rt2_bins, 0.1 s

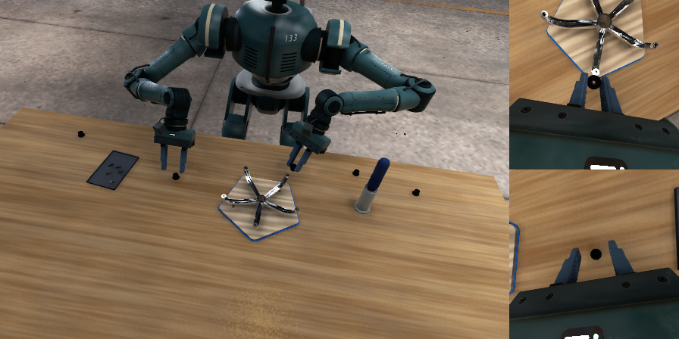R 518 -235 51, 50 0 -87, -1 -100 0, 46. L 470 129 92, 39 -31 -87, -61 -79 1, 21. Base. Camera 1185 67 808, -68 -5 -73, -15 99 6

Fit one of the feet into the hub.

0 128 128 128 128 128 128 148 129 127 127 128 128 128 210 128 128 128
